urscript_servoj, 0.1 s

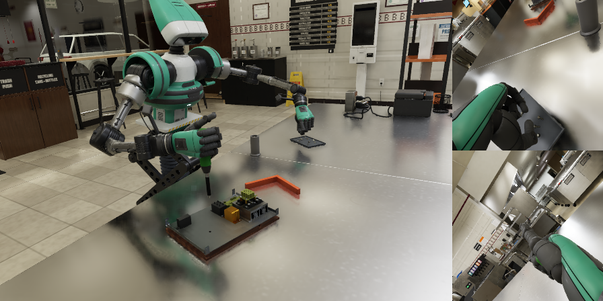R joints 4 46 23 90 131 -39 9, 558 -436 251, 49 87 7, 86 -50 9, 0, tips 66 95 80, 22 46 78, 5 45 77, -12 43 75, -29 45 75. L joints 65 65 -68 91 99 -50 -40, 540 274 35, 0 0 -100, -58 81 0, 6, tips 17 -32 106, 18 -62 108, 7 -44 74, -10 -40 66, -22 -39 59. Torso joints 209. Base. Camera 1034 -1159 484, -51 80 -32, 85 52 -6
servoj([0.0713, 0.8112, 0.4082, 1.5692, 2.2946, -0.6881, 0.1534]) # right
rq_move(255) # right
set_thumb([0.066, 0.095, 0.080]) # right
set_index([0.022, 0.046, 0.078]) # right
set_middle([0.005, 0.045, 0.077]) # right
set_ring([-0.012, 0.043, 0.075]) # right
set_little([-0.029, 0.045, 0.075]) # right
servoj([1.1376, 1.1402, -1.1888, 1.5960, 1.7254, -0.8663, -0.7017]) # left
rq_move(239) # left
set_thumb([0.017, -0.032, 0.106]) # left
set_index([0.018, -0.062, 0.108]) # left
set_middle([0.007, -0.044, 0.074]) # left
set_ring([-0.010, -0.040, 0.066]) # left
set_little([-0.022, -0.039, 0.059]) # left
set_torso([0.209])
set_base([0.000, 0.000, 0.0000])

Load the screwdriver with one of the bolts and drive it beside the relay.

servoj([0.0620, 0.8163, 0.4093, 1.5800, 2.2893, -0.6751, 0.1650]) # right
set_thumb([0.064, 0.095, 0.080]) # right
set_index([0.022, 0.046, 0.074]) # right
set_middle([0.005, 0.045, 0.073]) # right
set_ring([-0.012, 0.043, 0.072]) # right
set_little([-0.029, 0.045, 0.074]) # right
servoj([1.1302, 1.1417, -1.1898, 1.5947, 1.7234, -0.8583, -0.7038]) # left
set_thumb([0.017, -0.032, 0.107]) # left
set_index([0.018, -0.061, 0.108]) # left
set_little([-0.021, -0.039, 0.059]) # left
set_base([0.000, 0.000, -0.0002])
